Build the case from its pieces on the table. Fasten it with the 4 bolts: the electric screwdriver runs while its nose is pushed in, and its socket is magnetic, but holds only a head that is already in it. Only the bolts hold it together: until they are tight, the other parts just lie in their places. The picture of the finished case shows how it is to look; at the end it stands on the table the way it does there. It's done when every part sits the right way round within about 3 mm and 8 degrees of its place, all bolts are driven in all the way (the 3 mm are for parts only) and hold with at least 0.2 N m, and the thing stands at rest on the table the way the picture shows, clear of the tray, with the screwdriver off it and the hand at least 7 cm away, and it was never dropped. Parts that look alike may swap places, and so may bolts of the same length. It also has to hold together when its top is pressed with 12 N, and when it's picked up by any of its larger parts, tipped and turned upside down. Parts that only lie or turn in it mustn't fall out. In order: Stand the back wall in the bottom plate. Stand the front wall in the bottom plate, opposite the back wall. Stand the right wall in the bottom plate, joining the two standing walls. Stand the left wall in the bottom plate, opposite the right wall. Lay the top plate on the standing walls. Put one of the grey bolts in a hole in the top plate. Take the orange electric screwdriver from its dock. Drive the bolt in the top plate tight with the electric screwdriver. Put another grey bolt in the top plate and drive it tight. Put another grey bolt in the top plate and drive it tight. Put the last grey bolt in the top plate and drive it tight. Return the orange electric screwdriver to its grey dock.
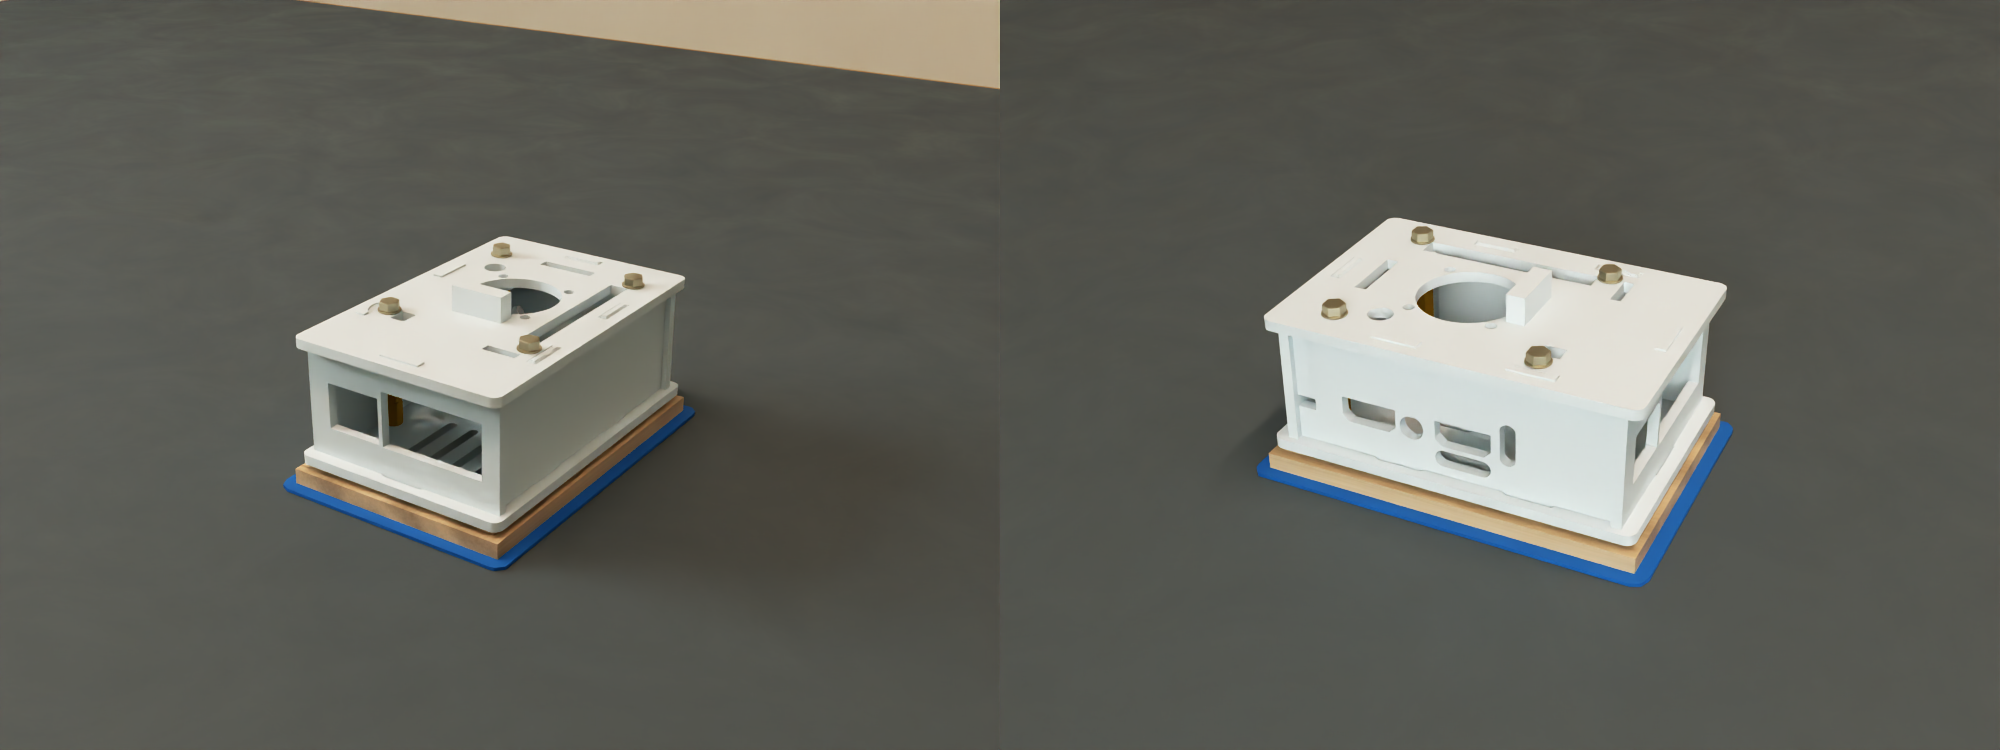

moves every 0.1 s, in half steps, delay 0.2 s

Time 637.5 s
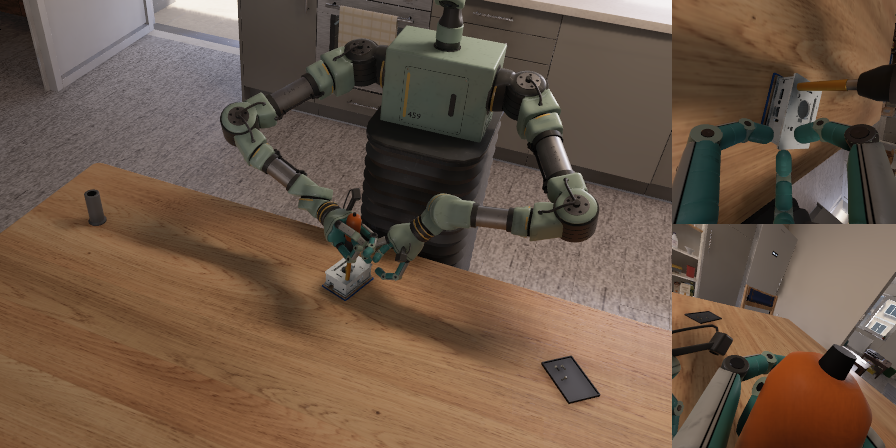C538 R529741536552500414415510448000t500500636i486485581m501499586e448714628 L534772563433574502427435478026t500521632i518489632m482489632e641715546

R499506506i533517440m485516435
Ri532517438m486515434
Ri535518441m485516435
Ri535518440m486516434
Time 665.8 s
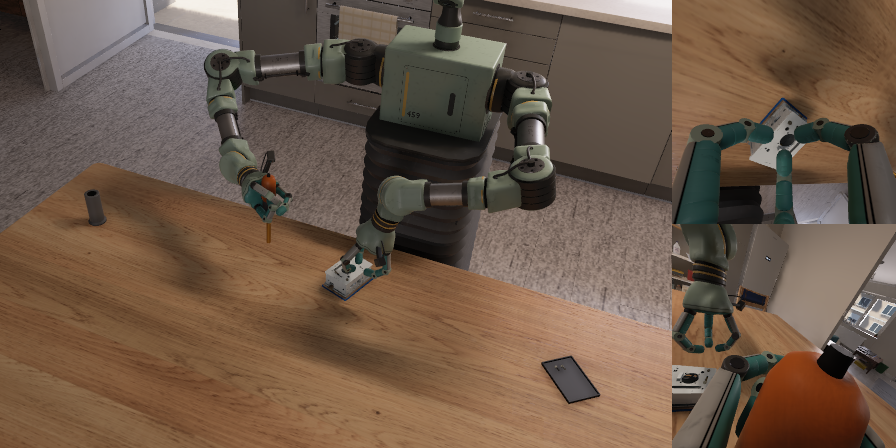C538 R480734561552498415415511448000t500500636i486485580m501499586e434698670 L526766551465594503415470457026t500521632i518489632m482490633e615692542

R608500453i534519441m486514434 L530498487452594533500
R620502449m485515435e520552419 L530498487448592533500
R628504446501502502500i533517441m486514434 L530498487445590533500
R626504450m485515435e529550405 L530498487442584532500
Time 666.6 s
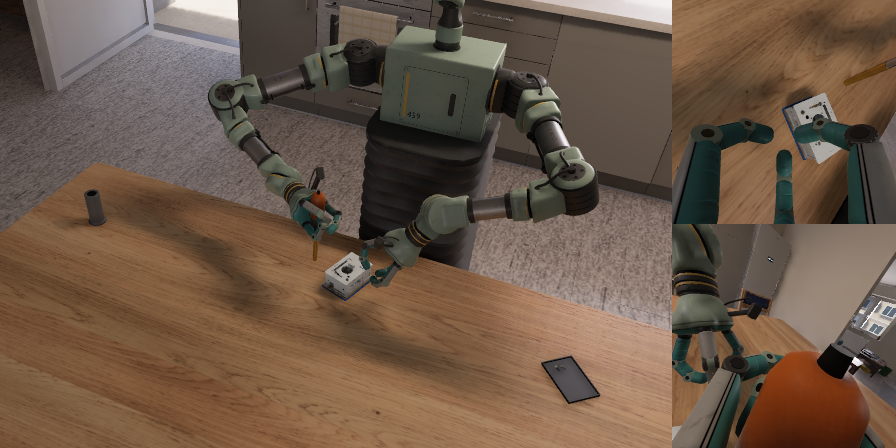C538 R512735547551497414415511449000t500500636i486485580m501499586e440711648 L534766547438578502437449559026t500521632i518489632m482490633e636693541

R528510491m486514434 L507510500484518509500
Ri533517439m485515435 L504508502
Rm486514434
Ri534518441m485515435
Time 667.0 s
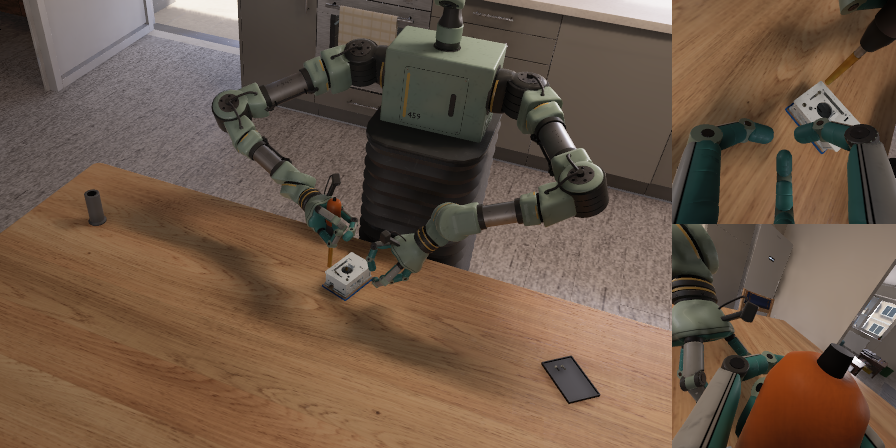C538 R518737544551498414415511449000t500500636i486485580m501499586e442713642 L535767546433575501449453573026t500521632i518489632m482490633e639695542

R501498502i534519441m486514434
Rm485515435
Ri533517441m486514434
Rm485515435
Rm486514434
Ri535518440m485515435
Rm486514434
R501496502502500499500i535518441m485515435
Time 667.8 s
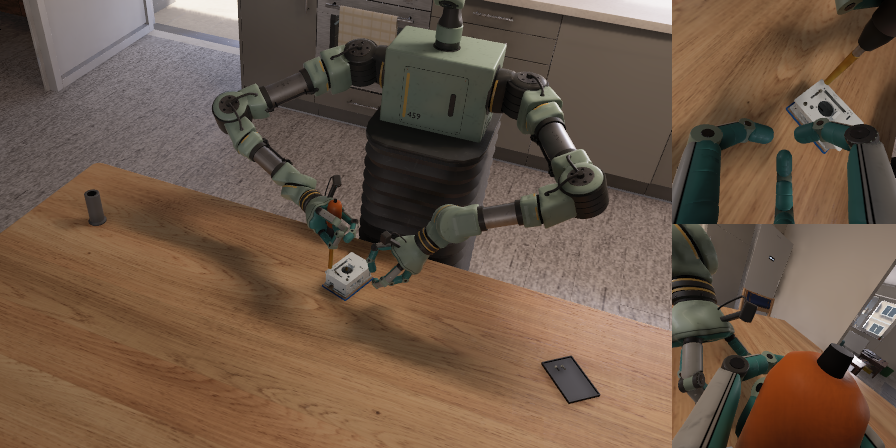C538 R518737544551498414415511449000t500500636i486485580m501499586e442713642 L535768546433574501450454573026t500521632i518489632m482490633e639695542

R500502500502500496500m486514434
R498506501504500495500i533517439m485515435
R500510500m486514434
R500508500i534518441m485515435
R500508500i534519441m486514434
R501506502m485515435
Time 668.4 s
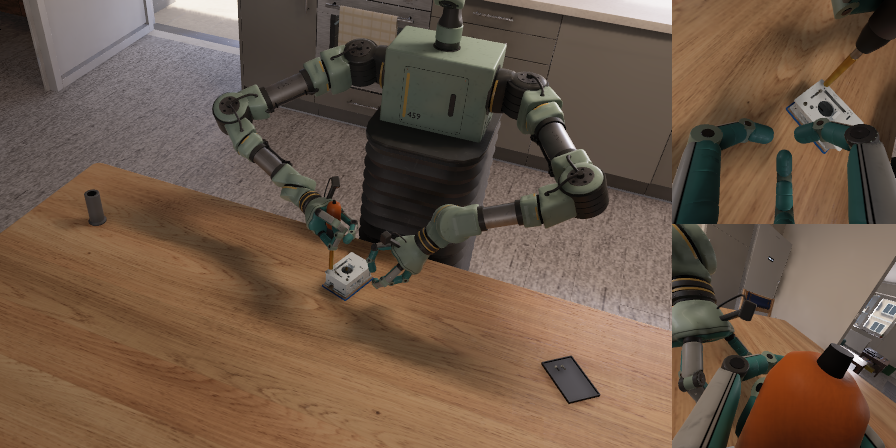C538 R517739544551497414415514449000t500500636i486485580m501499586e442715642 L535768546433574501450454573026t500521632i518489632m482490633e639695542

R501504502i533517441m486514434
R501500502500500500500m485515435
R501498502m486514434
Ri535518441m485515435
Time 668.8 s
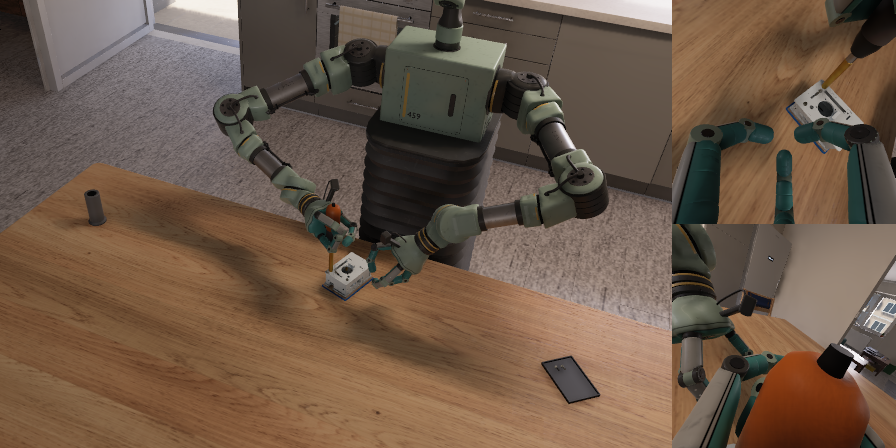C538 R517740544551497414415514449000t500500636i486485580m501499586e443715642 L535768546433574501450454573026t500521632i518489632m482490633e639695542

Rm486514434
Rm485515435
Rm485514434
Ri533517439m484515435
Rm485514434
Ri534518441m484515435
Ri534519441m485514434
Rm484515435
Ri533517441m485514434
Rm484515435
Rm485514434
Ri535518440m484515435
Rm485514434
Ri535518441m484515435
Rm486514434
Ri533517439m485515435
Rm486514434
Ri534518441m485515435
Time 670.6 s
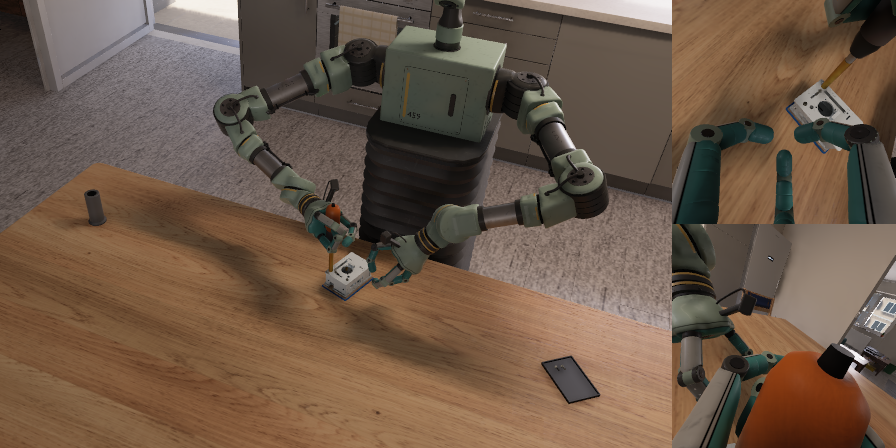C538 R517740544551498414415514449000t500500636i486485580m501499586e443715642 L535768546433574501450454573026t500521632i518489632m482490633e639695542

Ri534519441m486514434
Rm485515435
Ri533517441m486514434
Rm485515435
Rm486515434
Ri535518440m485515435
Rm486515434
Ri535518441m485515435
Rm486515434
Ri533517439m485515435
Rm486515434
R502492503i534518441m485515435
R504484502501500502500i534519441m486515434
R507478503m485515435
R514474500499500503500i533517441m486515434
R523480499m485515435
R532486497m486515434
R534494496i535518441m485515435
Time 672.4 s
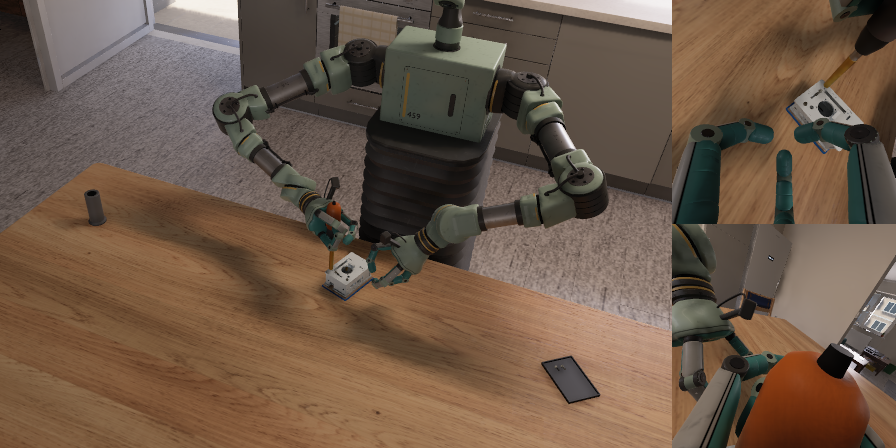C538 R518738544551498414415513449000t500500636i486485580m501499586e442714642 L535768546433574501450454573026t500521632i518489632m482490633e639695542

R529498497m486515434
R522502497m485515435
R513504498m486515434
R508508502i533517439m485515435
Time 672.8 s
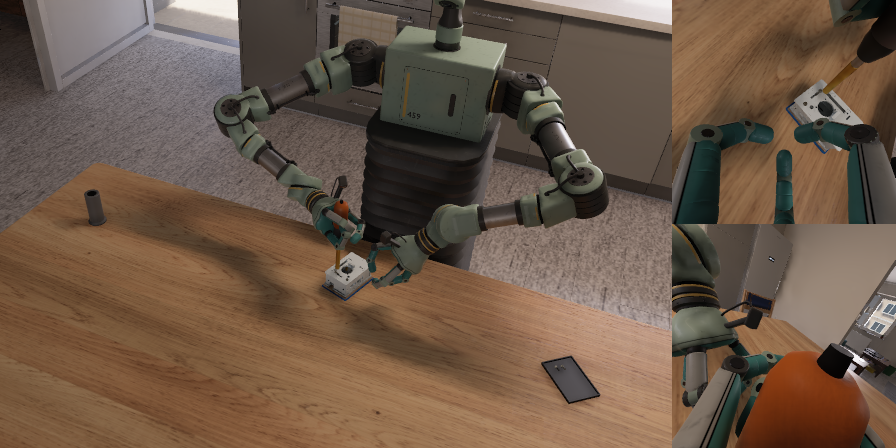C538 R522737543551498414415513449000t500500636i486485580m501499586e444714638 L535768546433574501450454573026t500521632i518489632m482490633e639695542

R506510501m486515434
R503508501i534518441m485515435
R502504499i534519441m486515434
R499500498m485515435
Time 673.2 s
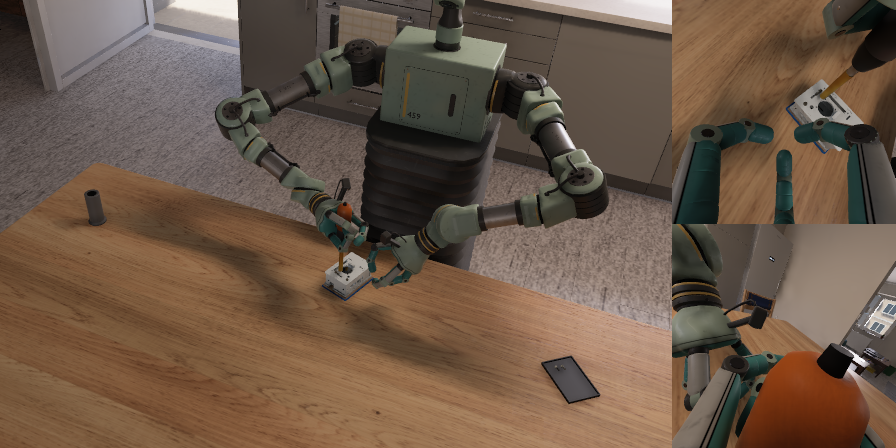C538 R524739543551497414415513449000t500500636i486485580m501499586e445716638 L535768546433574501450454573026t500521632i518489632m482490633e639695542

Ri533517441m486515434
R497496499m485515435
R496496498i534518441m486515434
Ri535518441m485515435
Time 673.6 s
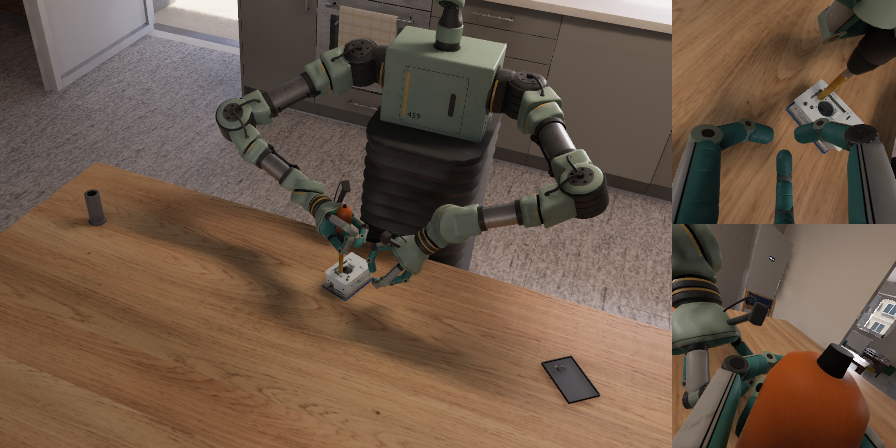C538 R523740542551497414415513449000t500500636i486485580m501499586e445716638 L535768546433574501450454573026t500521632i518489632m482490633e639695542

Rm486515434
Rm485515435
R504496502m486515434
R504492502i533517439m485515435
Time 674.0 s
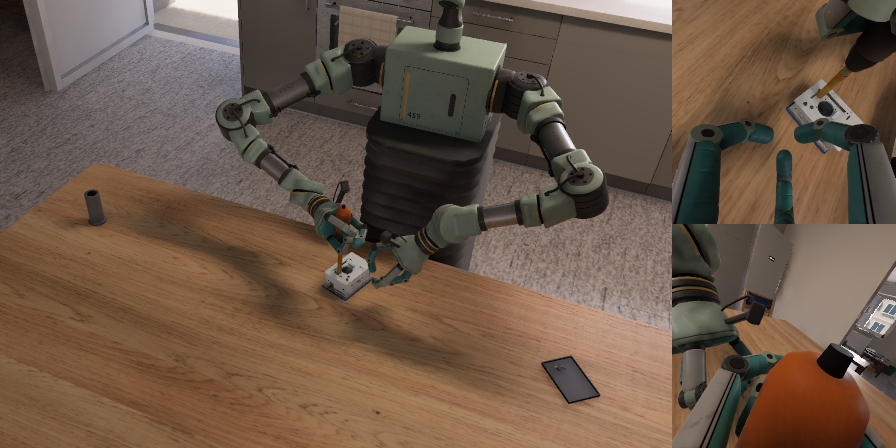C538 R523740542551498414415513449000t500500636i486485580m501499586e445716638 L535768546433574501450454573026t500521632i518489632m482490633e639695542

R504486502m486515434
R499484503i534518441m485515435
R493484505i534519441m486515434
R486488507m485515435
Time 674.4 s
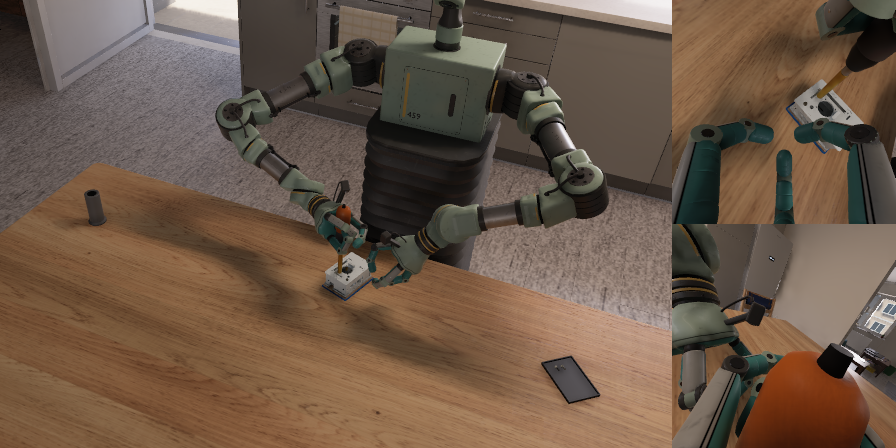C538 R523739542551497414415513449000t500500636i486485580m501499586e444715637 L535768546433574501450454573026t500521632i518489632m482490633e639695542

R480492509i533517441m486515434
R477494509m485515435
R481496508i534518441m486515434
R486496505i535518441m485515435
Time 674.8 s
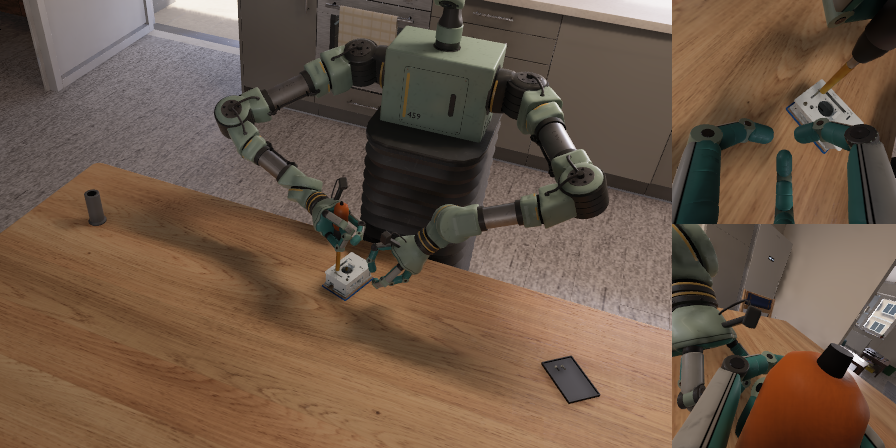C538 R521737542551498414415513449000t500500636i486485580m501499586e444714639 L535768546433574501450454573026t500521632i518489632m482490633e639695542

Rm486515434
R497496502m485515435
Rm486515434
Ri533517439m485515435
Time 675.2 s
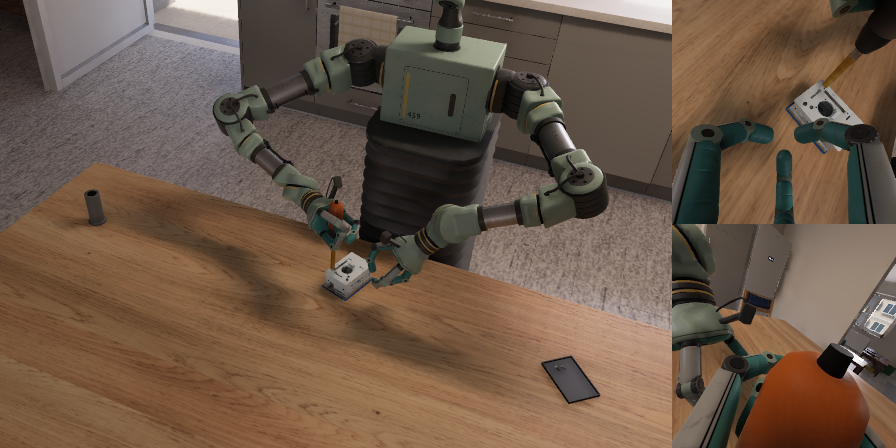C538 R518737543551498414415513449000t500500636i486485580m501499586e442714641 L535768546433574501450454573026t500521632i518489632m482490633e639695542

Rm486515434
Ri534518441m485515435
Ri534519441m486515434
Rm485515435
Ri533517441m486515434
Rm485515435
Ri534518441m486515434
Ri535518441m485515435
Rm486515434
Rm485515435
Rm486515434
Ri533517439m485515435
Rm486515434
Ri534518441m485515435
Ri534519441m486515434
Rm485515435
Ri533517441m486515434
Rm485515435
Ri534518441m486515434
Ri535518441m485515435
Rm486515434
Rm485515435
Rm486515434
Ri533517439m485515435
Rm486515434
Ri534518441m485515435
Ri534519441m486515434
R503498501m485515435
R504502502i533517441m486515434
R504504502m485515435
R504506502i534518441m486515434
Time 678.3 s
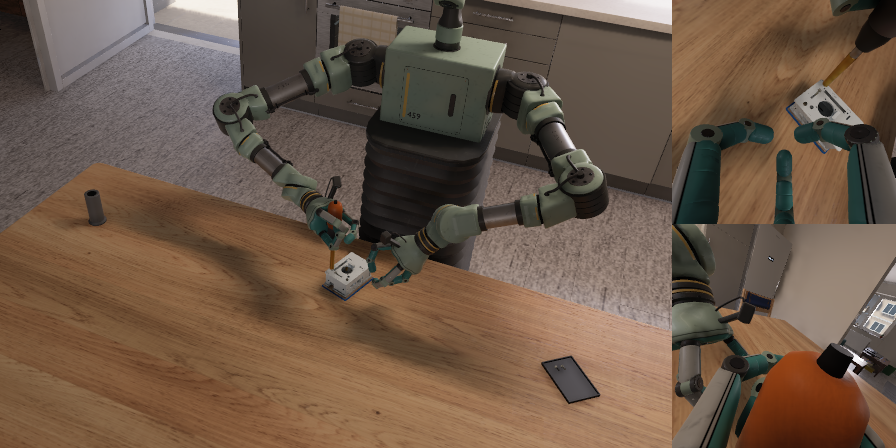C538 R518738543551498414415513449000t500500636i486485580m501499586e442714642 L535768546433574501450454573026t500521632i518489632m482490633e639695542

R506504501i535518441m485515435
R507502500m486515434
R508498497m485515435
R509496496m486515434
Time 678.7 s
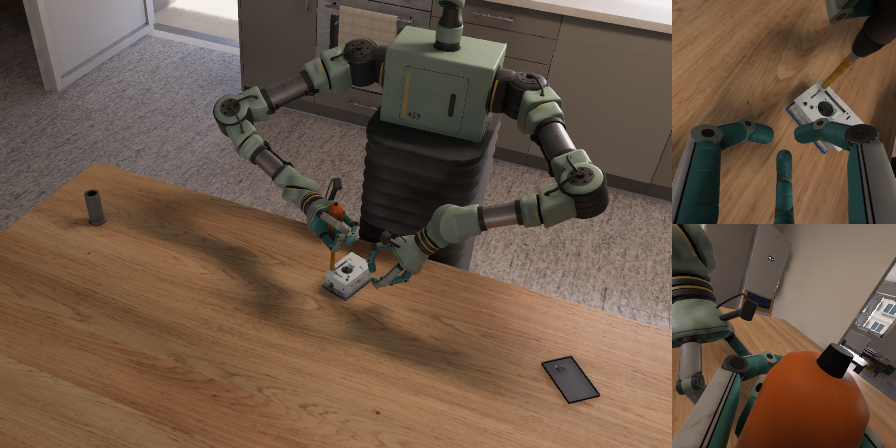C538 R519739543551498414415513449000t500500636i486485580m501499586e443715641 L535768546433574501450454573026t500521632i518489632m482490633e639695542

R509496496i533517439m485515435
R509496496m486515434
R509496496i534518441m485515435
R508496497m486515434
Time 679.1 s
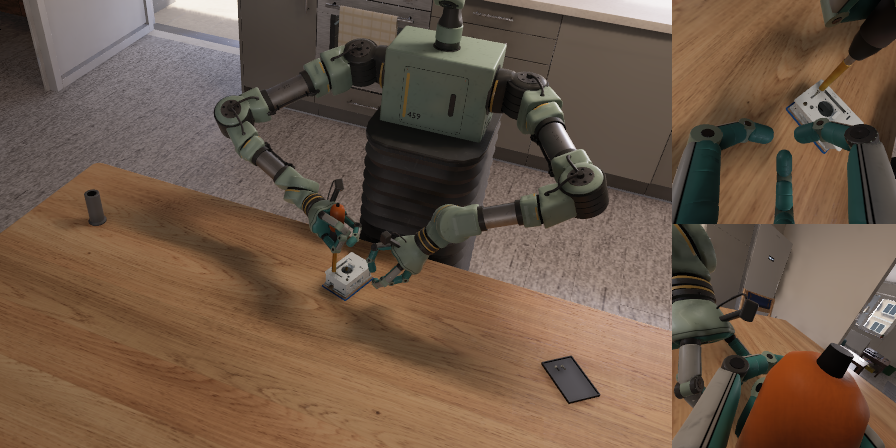C538 R520739542551498414415513449000t500500636i486485580m501499586e443715640 L535768546433574501450454573026t500521632i518489632m482490633e639695542

R508496497i534519441m485515435
R508496497i534518441m486515434
R508496497i534517441m485515435
R508496497m486515434
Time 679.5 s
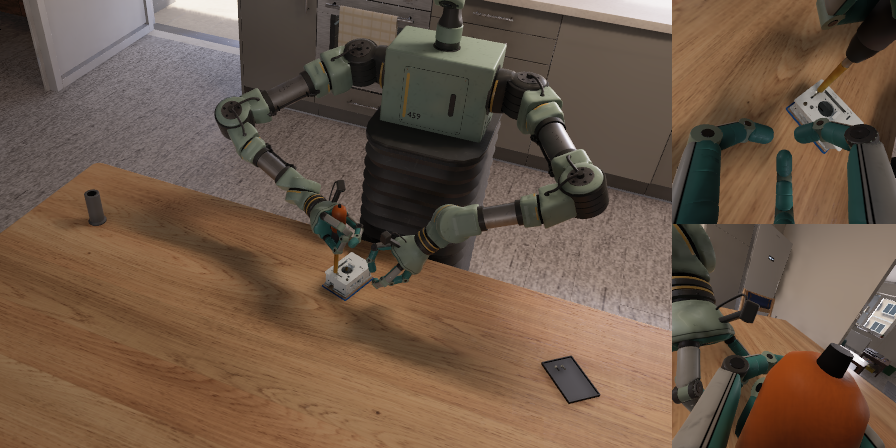C538 R521739541551498414415513449000t500500636i486485580m501499586e444716639 L535768546433574501450454573026t500521632i518489632m482490633e639695542

R506492498i534518441m485515435e504492488
R506488498i535518441m486515434
R506484498m485515435
R507484500m486515434
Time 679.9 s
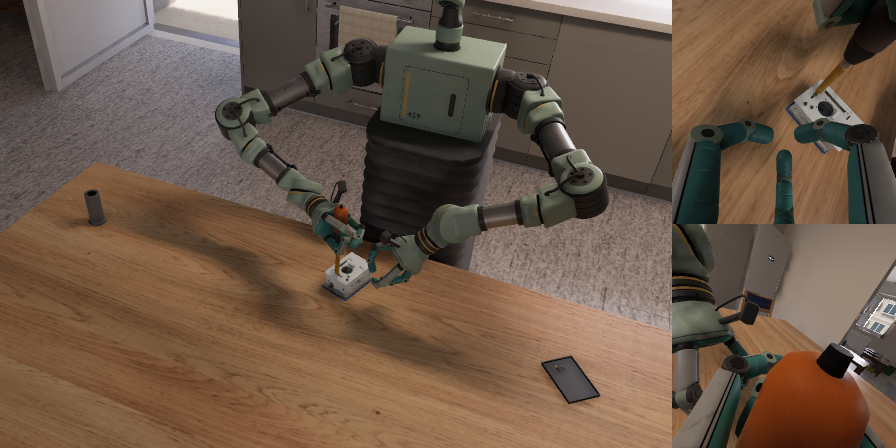C538 R521739541551497414415513449000t500500636i486485580m501499586e444716638 L535768546433574501450454573026t500521632i518489632m482490633e639695542

R507486500m485515435
R507488500i533517439m486515434
R504490499m485515435
Ri534518441m486515434
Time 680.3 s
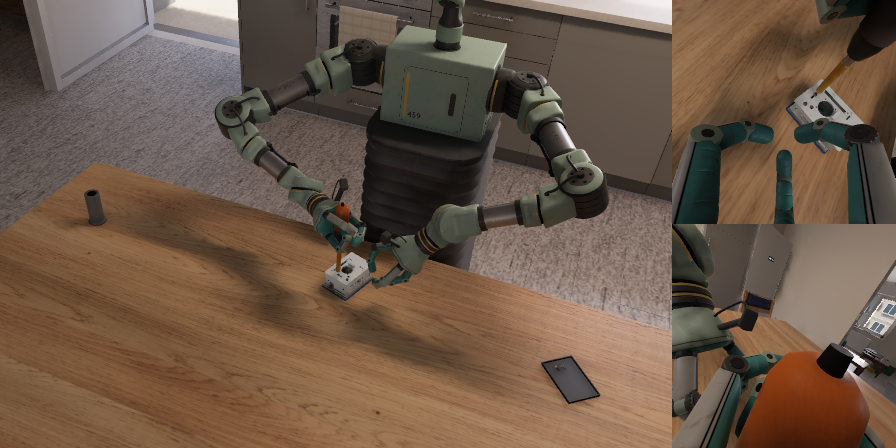C538 R522737540551497414415513449000t500500636i486485580m501499586e444714637 L535768546433574501450454573026t500521632i518489632m482490633e639695542

Rm485515435
Ri534519441m486515434
Ri534518441m485515435
Ri534517441m486515434
Rm485515435
Ri534518441m486515434
Ri535518441m485515435
Rm486515434
Rm485515435
Rm486515434
Ri533517439m485515435
Rm486515434
Ri534518441m485515435
Rm486515434
Ri534519441m485515435
Ri534518441m486515434
Ri534517441m485515435
Rm486515434
Ri534518441m485515435
Ri535518441m486515434
Rm485515435
Rm486515434
Rm485515435
Ri533517439m486515434
Rm485515435
Rm486515434
Ri534518441m485515435
Ri534519441m486515434
Rm485515435
Ri534518441m486515434
R501500502i534517441m485515435
R501506502i534518441m486515434
R503512501m485515435
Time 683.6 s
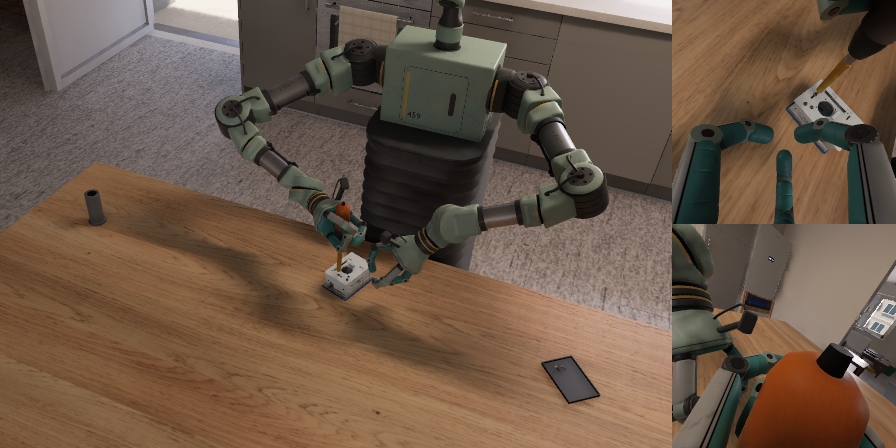C538 R522736540551498414415513449000t500500636i486485580m501499586e444714637 L535768546433574501450454573026t500521632i518489632m482490633e639695542

R504512502i535518441m486515434
R504510502m485515435
R504506502m486515434
R501506502m485515435
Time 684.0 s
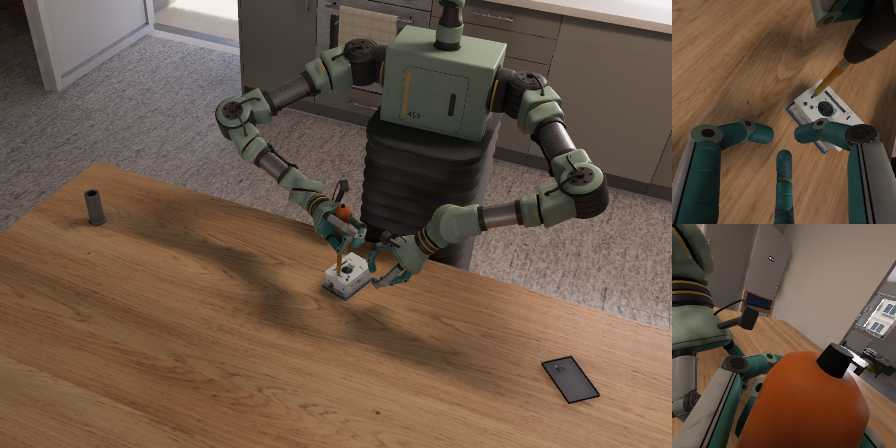C538 R522738540551498414415513449000t500500636i486485580m501499586e445715637 L535768546433574501450454573026t500521632i518489632m482490633e639695542

R501504502i533517439m486515434
R501506502m485515435
R501504502i534518441m486515434
R501504502m485515435
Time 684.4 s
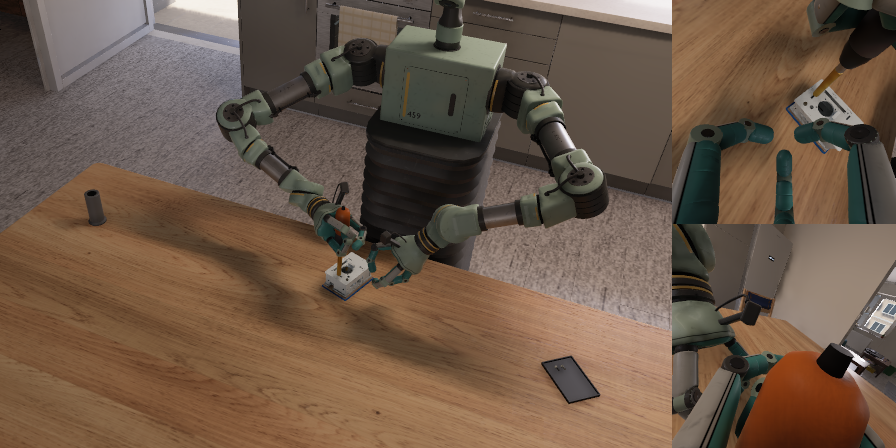C538 R522740540551498414415513449000t500500636i486485580m501499586e445716637 L535768546433574501450454573026t500521632i518489632m482490633e639695542

R501504502i534519441m486515434
R504506502m485515435 L501498502
Ri533517441m486515434
R502502503m485515435
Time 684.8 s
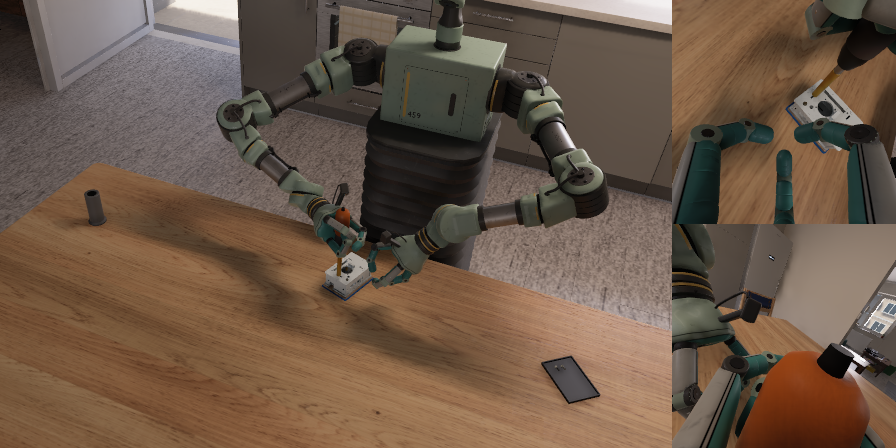C538 R522740540551498414415513449000t500500636i486485580m501499586e445716637 L535767546433574501450454573026t500521632i518489632m482490633e639695542

R502500503500498500500i534518441m486515434
R501496504m485515435
R502494503i535518441m486515434
Rm485515435
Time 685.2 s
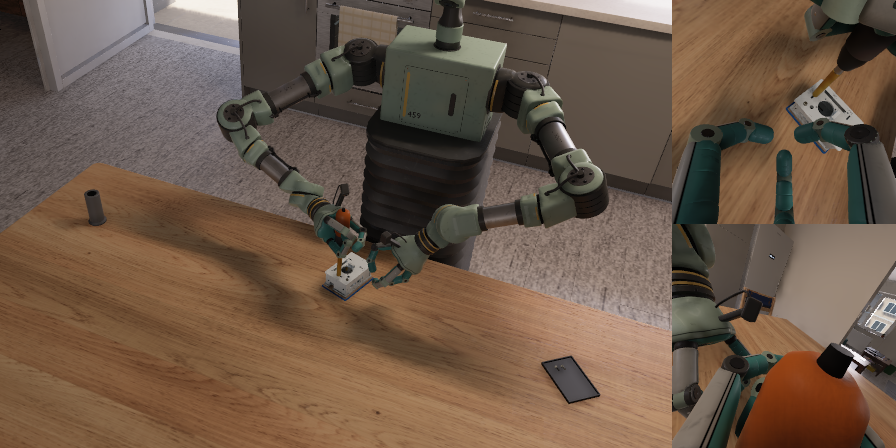C538 R523740540552499414415513449000t500500636i486485580m501499586e445716636 L535768546433574501450454573026t500521632i518489632m482490633e639695542

R501494502m486515434
R501492502m485515435
Ri533517439m486515434
R502490503m485515435
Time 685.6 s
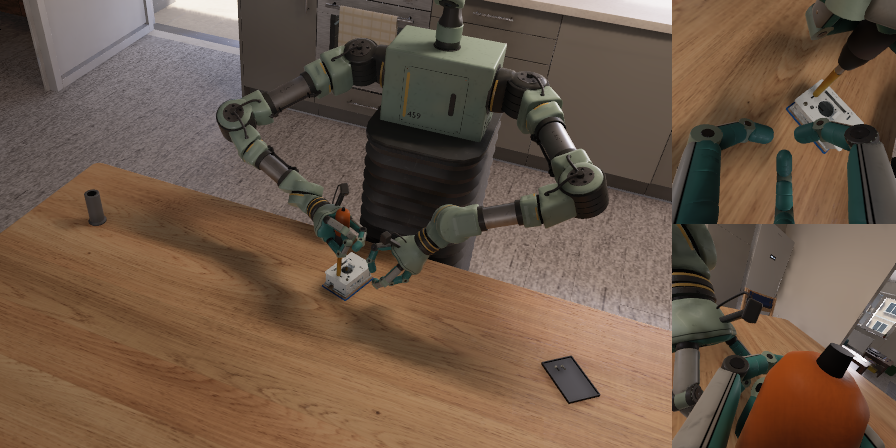C538 R523740540552498415415513448000t500500636i486485580m501499586e445716637 L535768546433574501450454573026t500521632i518489632m482490633e639695542

R504488502i534518441m486515434
R504486502m485515435
R503486501i534519441m486515434
R503486501i534518441m485515435
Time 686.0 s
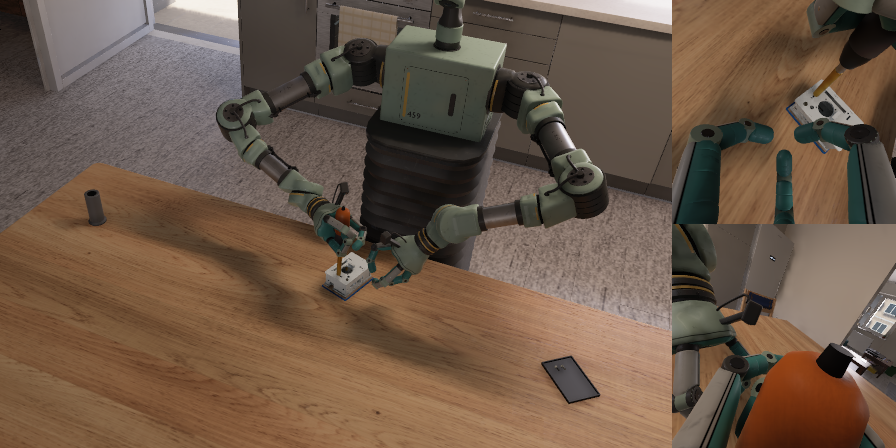C538 R523739540552498415415513448000t500500636i486485580m501499586e445716637 L535768546433574501450454573026t500521632i518489632m482490633e639695542

R501486502i534517441m486515434
R502484503m485515435
R505482511i534518441m486515434
R507482522i535518441m485515435
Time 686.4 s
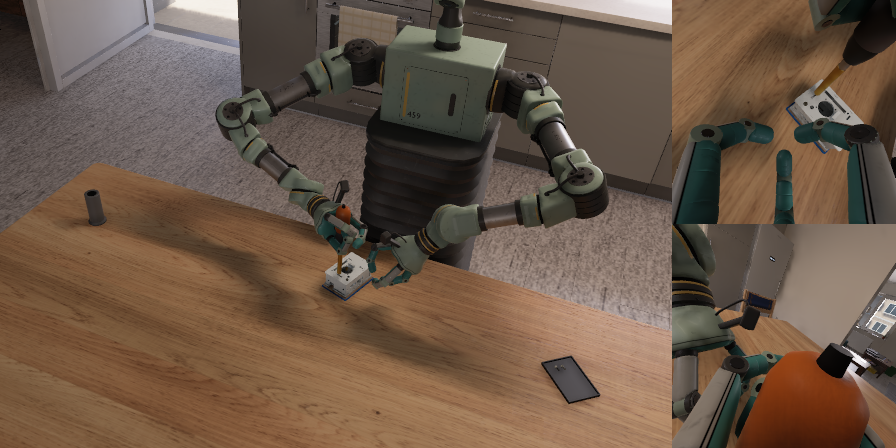C538 R523738540552498415415513448000t500500636i486485580m501499586e445715636 L535768546433574501450454573026t500521632i518489632m482490633e639695542

R513484540m486515434
R516488555m485515435
R521490566m486515434
R521492566i533517439m485515435
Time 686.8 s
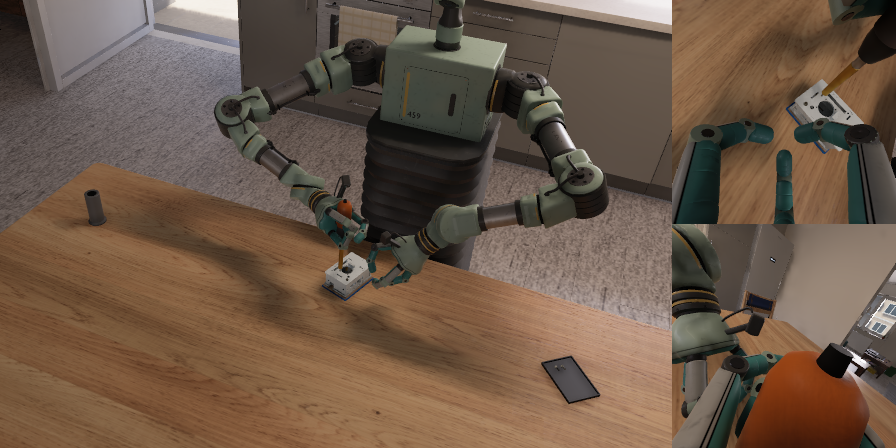C538 R524736544552498415415513448000t500500636i486485580m501499586e443713638 L535768546433574501450454573026t500521632i518489632m482490633e639695542

R520496557m486515434
R516500545m485515435
R513506530i534518441m486515434
R508508519i534519441m485515435
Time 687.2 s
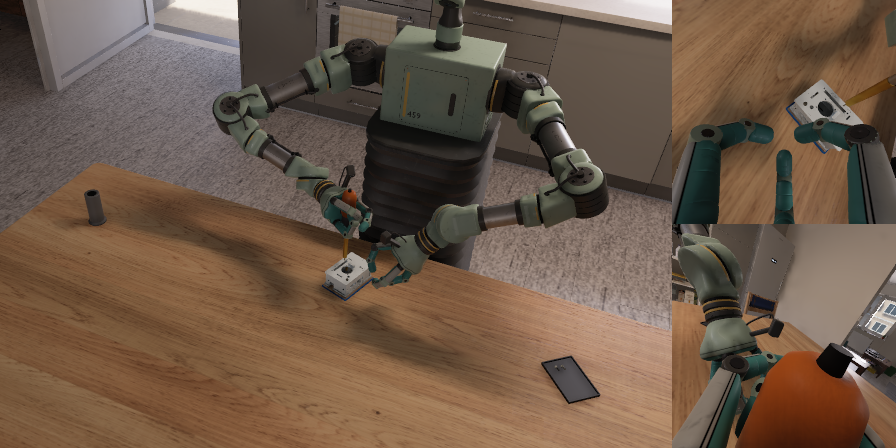C538 R527735553552498415415513448000t500500636i486485580m501499586e442714642 L535768546433574501450454573026t500521632i518489632m482490633e639695542

Rm486515434
Ri534518441m485515435
Ri534517441m486515434
Ri534518441m485515435
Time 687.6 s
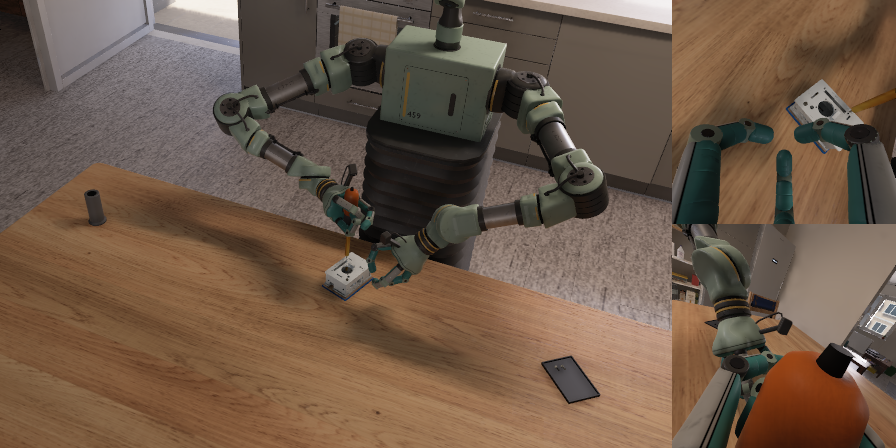C538 R528737555552498415415513448000t500500636i486485580m501499586e442715643 L535768546433574501450454573026t500521632i518489632m482490633e639695542

Rm486515434
Ri535518441m485515435
Rm486515434
Rm485515435
Rm486515434
Ri533517439m485515435
Rm486515434
Ri534519441m485515435
Rm486515434
Rm485515435
Rm486515434
R503498501i534517441m485515435
Rm486515434
R503500501i534518441m485515435
Rm486515434
Ri535518441m485515435
R504498502m486515434
R504500502m485515435
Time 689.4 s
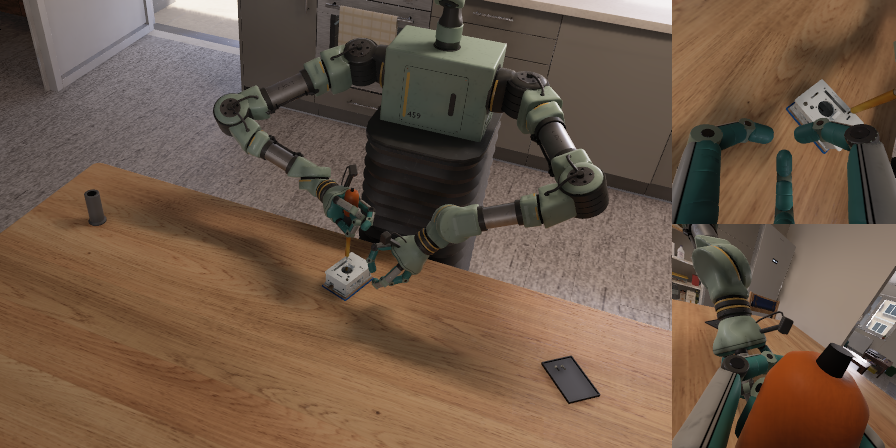C538 R528737555552498415415513448000t500500636i486485580m501499586e442715643 L535768546433574501450454573026t500521632i518489632m482490633e639695542

Rm486515434
R502502503i533517439m485515435
R501502502m486515434
Ri534519441m485515435
Rm486515434
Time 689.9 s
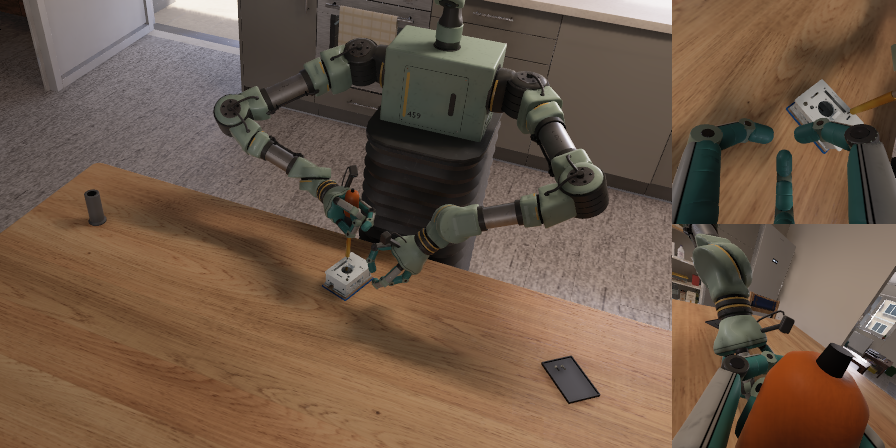C538 R528738555552498415415513448000t500500636i486485580m501499586e443716643 L535768546433574501450454573026t500521632i518489632m482490633e639695542

Rm485515435
Rm486515434
Ri534517441m485515435
Rm486515434
Ri534518441m485515435
Rm486515434
R502500503i535518441m485515435
R502502503m486515434
R501506502m485515435e503500493
R503506501m486515434
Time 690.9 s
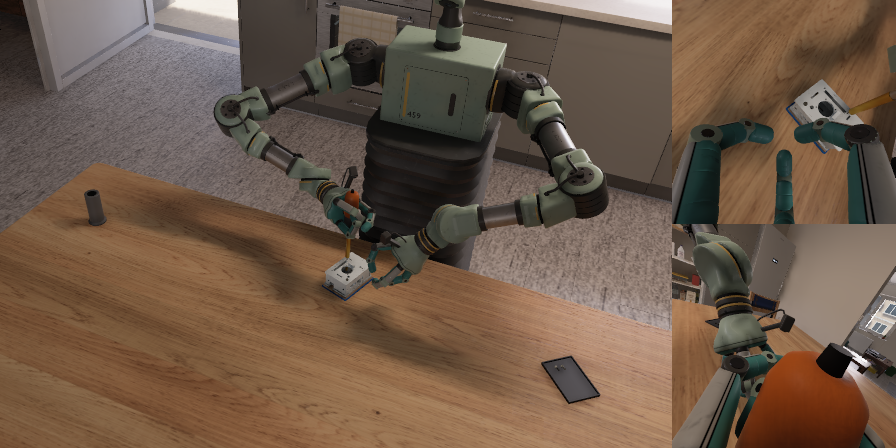C538 R528738555552498415416513448000t500500636i486485580m501499586e443716643 L535768546433574501450454573026t500521632i518489632m482490633e639695542

R503506501i533517439m485515435
R501506502m486515434
R502510503m485515435
Ri534519441m486515434
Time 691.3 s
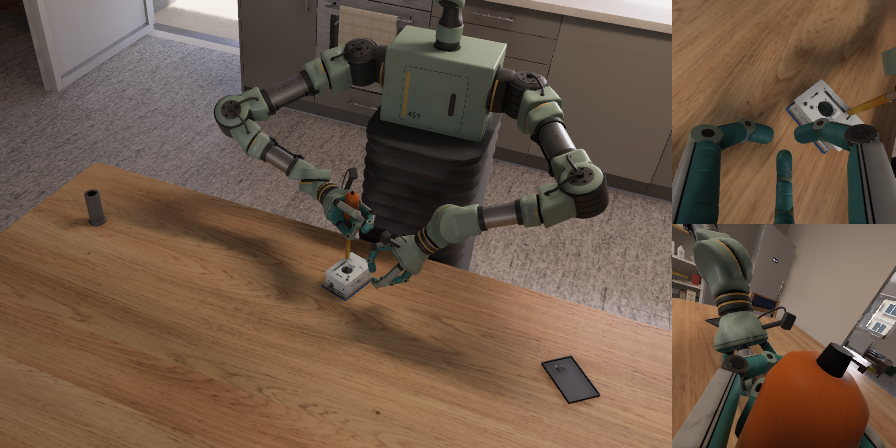C538 R528739555552498415415513448000t500500636i486485580m501499586e443716642 L535768546433574501450454573026t500521632i518489632m482490633e639695542

R502510503m485515435
Ri534518441m486515434
Ri535518441m485515435
R499506503m486515434
